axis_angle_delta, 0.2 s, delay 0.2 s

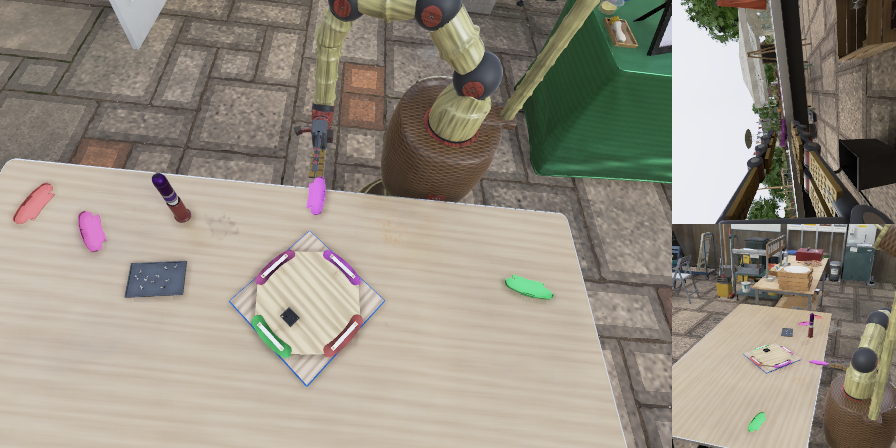R 175 -429 2, 100 -1 0, 0 8 -100, 24. Base. Camera 851 -392 959, -45 4 -89, -7 99 8

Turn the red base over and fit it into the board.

position: 0.4 0.0 0.0
base: 0.0 0.0 0.0
